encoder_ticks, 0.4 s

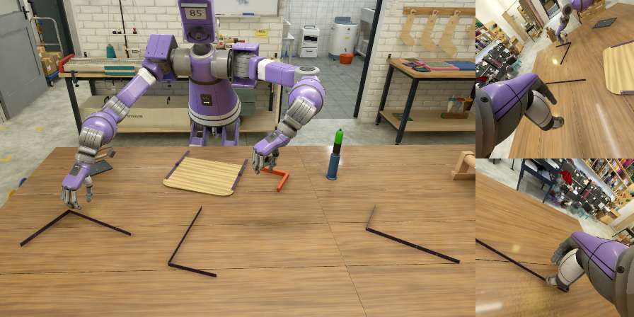R joints 79 29 -41 64 27 -66 36, 691 -276 838, 0 0 -100, 96 -27 0, 29, tips 15 25 125, 21 69 125, 4 70 125, -12 70 122. L joints 120 59 -95 69 123 -66 -58, 579 330 977, 0 0 -100, -51 86 0, 18, tips 15 -23 124, 15 -70 125, 6 -43 74, -10 -41 66. Torso joints 413. Base. Camera 1496 387 1547, -85 -14 -50, -17 99 2
2950,2378,1586,2773,2356,1299,2460,29,15,25,125,21,69,125,4,70,125,-12,70,122,3415,2725,968,2834,3446,1302,1393,18,15,-23,124,15,-70,125,6,-43,74,-10,-41,66,413,0,0,2048

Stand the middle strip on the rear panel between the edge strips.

2923,2347,1579,2709,2333,1371,2460,30,15,24,124,21,69,125,4,70,125,-12,71,122,3415,2725,968,2834,3446,1302,1393,18,15,-23,124,15,-70,125,6,-43,74,-10,-41,66,413,0,0,2048
